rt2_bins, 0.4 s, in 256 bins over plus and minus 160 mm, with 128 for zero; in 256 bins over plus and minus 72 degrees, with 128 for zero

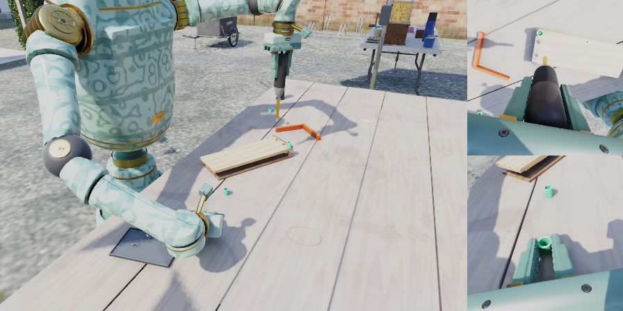R 450 -208 19, -23 85 -47, 97 26 0, 18. L 475 228 291, -1 0 -100, -57 -82 1, 36. Base. Camera 811 -804 577, -38 79 -48, 90 44 0

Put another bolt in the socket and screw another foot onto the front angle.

0 123 134 156 128 128 127 219 100 108 135 128 128 128 195 128 128 128
